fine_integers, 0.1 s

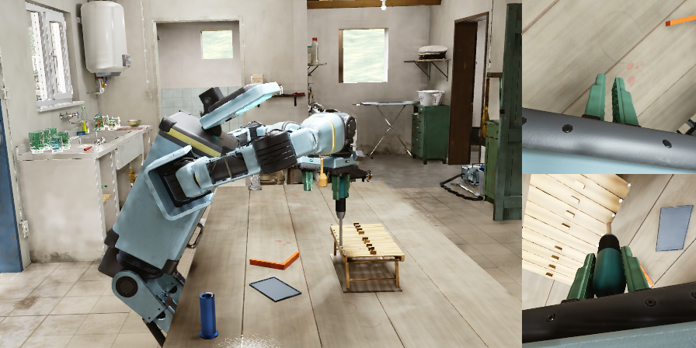R 534 -198 1040, 0 -1 -100, -75 -66 1, 31. L 469 254 959, 0 -34 -94, -77 -60 22, 10. Base. Camera 319 -1681 1416, -2 98 -20, 100 1 -3
53408,-19777,104030,28531,-12969,12,3100,46912,25384,95884,25553,-11914,2096,1016,0,0,0

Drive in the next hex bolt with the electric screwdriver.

53452,-19857,103586,28516,-12979,-2,0,46961,25369,95895,25563,-11889,2093,1016,1,0,0
